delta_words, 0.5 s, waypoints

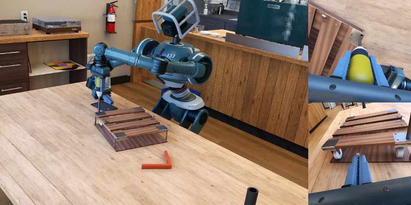R -190 712 1804, 65 27 -71, -74 -1 -68, 2. L -237 590 1677, 1 100 0, -69 0 73, 35. Base. Camera 803, 3 36 93, 100 -8 0

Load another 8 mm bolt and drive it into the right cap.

R right 0 tipaway 0 close 2 L right 3 up 31 away 6 cw 2 close 35 B500500500
